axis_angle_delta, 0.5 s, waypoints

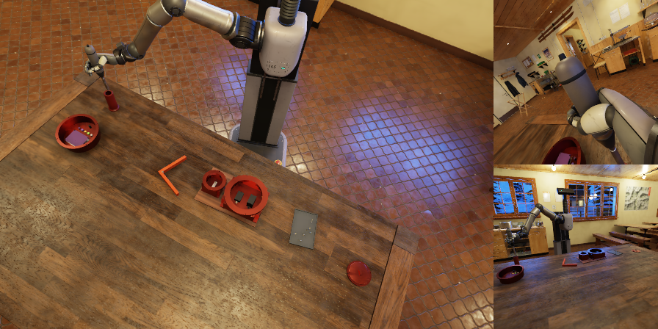R 282 -728 252, 91 -34 -23, -35 -94 -1, 0, tips 13 40 101, 17 47 104, 4 47 103, -10 46 102. Base. Camera 1151 -87 1168, -52 2 -85, -13 99 10

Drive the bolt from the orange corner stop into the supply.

position: 11.3 15.8 2.5; rotation: -0.29 0.10 0.95 23.0; thumb: 0.6 0.4 -0.1; index: 0.0 -0.7 -0.2; middle: 0.0 0.0 0.0; ring: 0.0 0.0 0.0
base: 0.0 0.0 0.0
